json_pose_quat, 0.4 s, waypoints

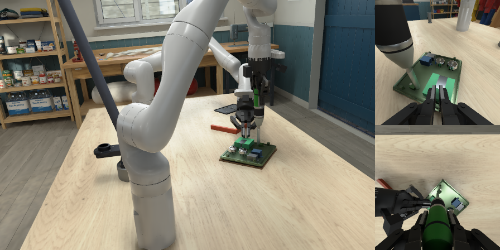R 468 63 960, 1 1 -100, 0 -100 -1, 37. L 436 114 817, -28 -79 -54, -94 34 0, 6. Camera 70 -945 1265, 12 93 -34, 99 -16 -7
{"right": {"position": [0.468, 0.063, 0.960], "rotation": [0.006, -1.000, -0.001, -0.005], "gripper": 0.037}, "left": {"position": [0.436, 0.114, 0.817], "rotation": [0.391, 0.504, -0.719, 0.276], "gripper": 0.006}}

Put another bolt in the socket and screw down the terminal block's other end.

{"right": {"position": [0.468, 0.065, 0.959], "rotation": [0.004, -1.000, 0.000, -0.006], "gripper": 0.028}, "left": {"position": [0.436, 0.115, 0.813], "rotation": [0.389, 0.505, -0.720, 0.275], "gripper": 0.008}}
